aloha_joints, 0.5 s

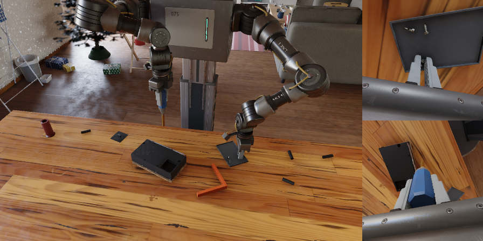R joints 106 5 -107 128 -69 3 136, 363 -60 276, 0 -1 -100, -97 26 -1, 34. L joints 70 43 -124 113 -49 -30 -103, 342 302 15, 0 0 -100, -97 -23 0, 9. Torso joints 827. Base. Camera 1225 274 892, -75 -22 -62, -27 96 -2
[1.230, 0.746, -2.163, 1.971, -0.864, -0.531, -1.803, 0.08, 1.845, 0.084, -1.867, 2.226, -1.198, 0.055, 2.367, 0.31, 0.827, 0.000, 0.000, 0.000]

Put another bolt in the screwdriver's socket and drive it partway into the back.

[1.225, 0.747, -2.163, 1.967, -0.859, -0.532, -1.808, 0.03, 1.848, 0.084, -1.865, 2.227, -1.199, 0.058, 2.368, 0.00, 0.827, 0.000, 0.000, 0.000]
